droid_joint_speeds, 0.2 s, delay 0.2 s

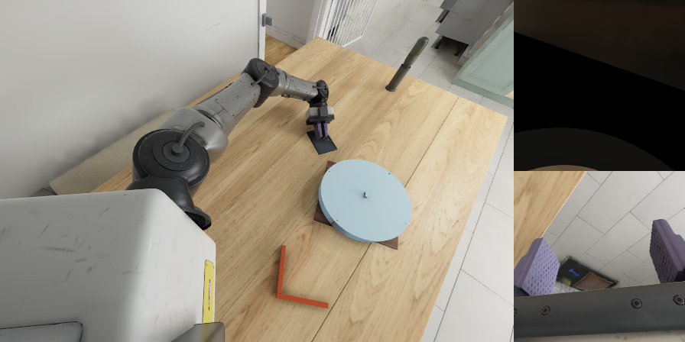R joints 76 68 -76 133 87 -94 -30, 376 -293 161, 0 0 -100, 100 7 0, 94. L joints 62 65 -96 45 -17 95 -126, 456 544 29, 2 -92 -40, 100 2 -1, 10. Torso joints 489. Base. Camera 165 66 621, 4 49 -87, 100 -8 0

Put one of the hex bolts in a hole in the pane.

[0.00, 0.00, 0.00, 0.00, 0.00, 0.00, 0.00, 0.00, 0.00, 0.00, 0.00, 0.00, 0.00, 0.00, 0.00, 0.89, 0.000, 0.000, 0.000, 0.00]
